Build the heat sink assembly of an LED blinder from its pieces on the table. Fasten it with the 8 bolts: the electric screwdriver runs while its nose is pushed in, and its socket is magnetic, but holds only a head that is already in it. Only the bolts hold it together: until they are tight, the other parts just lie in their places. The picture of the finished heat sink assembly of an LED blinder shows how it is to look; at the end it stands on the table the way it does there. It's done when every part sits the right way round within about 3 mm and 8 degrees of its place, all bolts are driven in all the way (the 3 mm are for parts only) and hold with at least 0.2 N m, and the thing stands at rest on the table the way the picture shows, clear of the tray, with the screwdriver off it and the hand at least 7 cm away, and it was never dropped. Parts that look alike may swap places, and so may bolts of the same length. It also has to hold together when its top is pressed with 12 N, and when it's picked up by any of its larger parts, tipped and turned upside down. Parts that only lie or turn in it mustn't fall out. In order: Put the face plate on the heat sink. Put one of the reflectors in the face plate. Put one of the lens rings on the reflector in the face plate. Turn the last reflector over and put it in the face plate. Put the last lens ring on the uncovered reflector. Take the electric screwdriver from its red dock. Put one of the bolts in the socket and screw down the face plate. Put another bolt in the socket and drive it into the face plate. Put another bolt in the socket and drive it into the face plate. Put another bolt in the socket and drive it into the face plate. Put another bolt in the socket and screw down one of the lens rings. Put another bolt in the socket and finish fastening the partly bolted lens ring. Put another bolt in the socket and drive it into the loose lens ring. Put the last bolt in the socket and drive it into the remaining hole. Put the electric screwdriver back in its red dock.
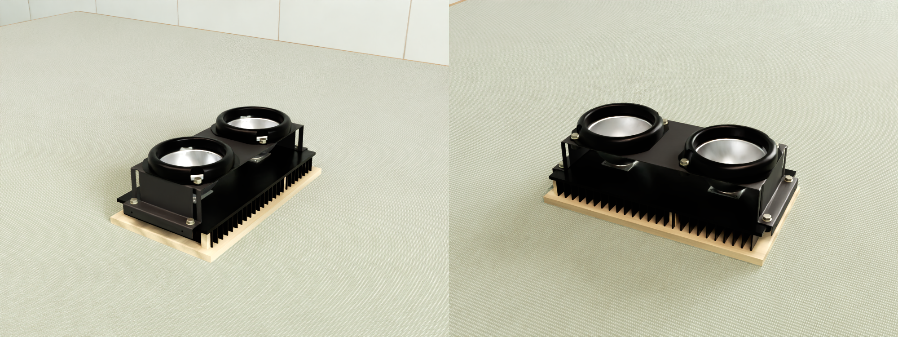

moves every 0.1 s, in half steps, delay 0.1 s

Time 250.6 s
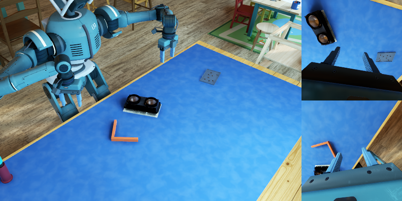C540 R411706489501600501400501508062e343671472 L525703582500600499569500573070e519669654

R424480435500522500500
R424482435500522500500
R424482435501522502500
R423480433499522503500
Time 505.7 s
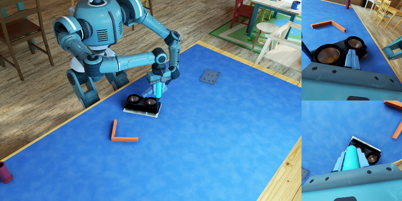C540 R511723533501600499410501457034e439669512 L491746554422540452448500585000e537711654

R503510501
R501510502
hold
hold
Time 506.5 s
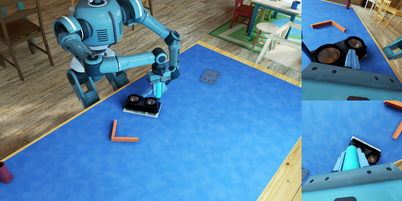C540 R511723533501600499410500457034e439669512 L491746554422540452448500585000e537711654

hold
hold
hold
R500510500
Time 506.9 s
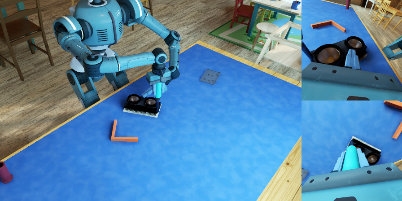C540 R511723533501600499410500457034e439669512 L491746554422540452448500585000e537711654

hold
hold
R500510500
hold
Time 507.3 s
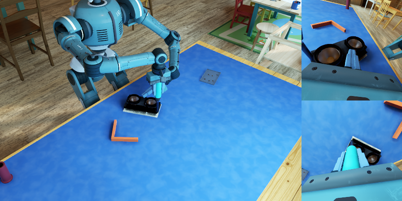C540 R511724533501600499410500457034e439669512 L491746554422540452448500585000e537711654

hold
hold
R500510500
hold
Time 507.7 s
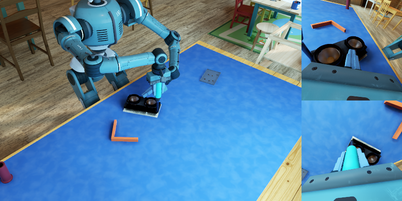C540 R511724533501600499410500456034e439669512 L491746554422540453448500585000e537711654

hold
hold
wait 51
R500502500
R500494500
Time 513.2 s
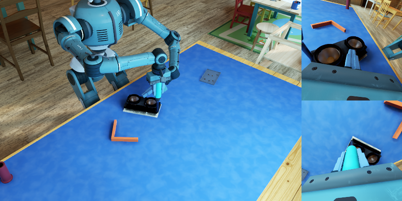C540 R511724533501600499410500457034e439669512 L491746554422540452448500585000e537711654

R500484500
R500474500
R500460500 L501510502501500497500
R500462500
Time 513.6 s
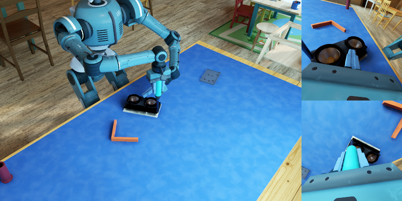C540 R511721533501600499410501457034e439667512 L491746553422540453448500585000e537711654

R500466500
R500476500 L501508502
R500488500 L500502500
R500496500 L500488500e510486498
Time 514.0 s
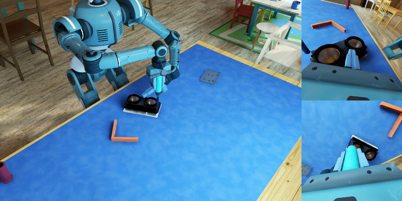C540 R511714533501600499410501457034e439664512 L491746554422540452448500585000e537711654

L500468500
L512450510503500497500
L538448526507500491500
L563458542511500485514
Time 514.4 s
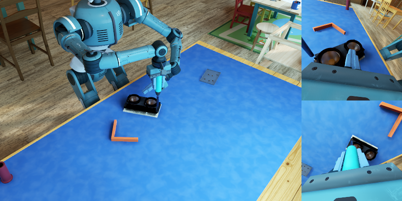C540 R511714533501600499410500457034e439664512 L493738555423543453448499585000e540707654

L578474553512500480511
L584486558514500480500
L587492559515498479500
L586494557515498479500e514452537
